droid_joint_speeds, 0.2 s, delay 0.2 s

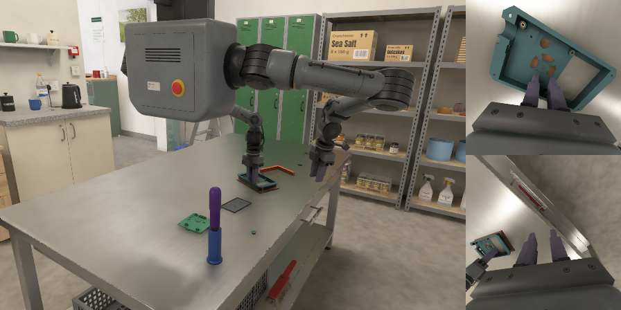R joints 64 76 -86 119 -62 -13 -16, 381 -344 142, 13 16 -98, -59 -78 -20, 28. L joints 69 1 -105 65 -68 -13 -34, 460 -20 29, 1 0 -100, -16 -99 0, 20. Torso joints 469. Base. Camera -740 -631 561, 82 49 -29, 52 -85 3

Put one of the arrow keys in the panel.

[0.00, 0.00, 0.00, 0.00, 0.00, 0.00, 0.00, 0.70, 0.12, 0.07, 0.10, 0.22, -0.17, 0.01, 0.13, 0.79, 0.000, 0.000, 0.000, 0.00]
